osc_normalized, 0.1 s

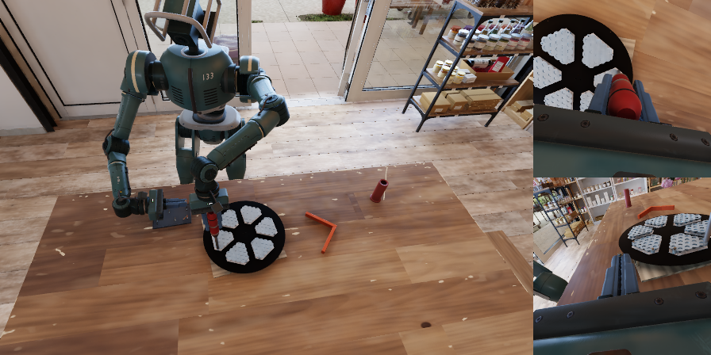R 472 -12 101, -23 96 -13, 97 24 0, 2. L 624 133 200, 25 7 -97, 27 -96 0, 30. Base. Camera 1100 282 983, -66 1 -75, -2 100 4

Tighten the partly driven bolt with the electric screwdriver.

[0.000, 0.000, 0.000, 0.000, 0.000, 0.000, 1.00, -0.002, 0.001, 0.015, 0.000, -0.005, 0.002, 1.00, 0.000, 0.000, 0.000]
